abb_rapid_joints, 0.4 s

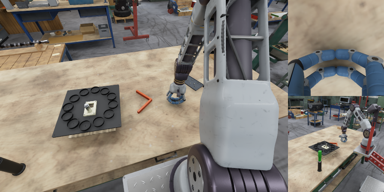R joints 20 46 115 0 28 -86, 714 -156 4, -14 5 -99, 41 91 -1, 0, tips 18 -7 130, 18 6 130, -18 7 131, -18 -7 131. Torso joints 405. Base. Head -16 48. Camera 290 168 614, 64 -18 -74, -27 -96 0
MoveAbsJ [19.9,45.5,114.8,0.0,28.1,-86.0], vmax, fine, tool0;
g_MoveTo 0.0;
Set_thumb [18.0,-7.2,130.4];
Set_index [18.4,5.9,130.4];
Set_middle [-18.4,6.6,131.1];
Set_ring [-18.4,-7.2,130.8];
Set_torso [405.0];
Set_base [0.0,0.0,0.0];
Set_head [-15.9,48.0];

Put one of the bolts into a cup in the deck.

MoveAbsJ [18.0,45.0,113.9,-3.1,30.0,-63.2], vmax, fine, tool0;
Set_thumb [18.0,-5.8,130.3];
Set_index [18.4,3.6,129.3];
Set_middle [-18.4,3.6,129.2];
Set_ring [-18.4,-4.4,129.2];
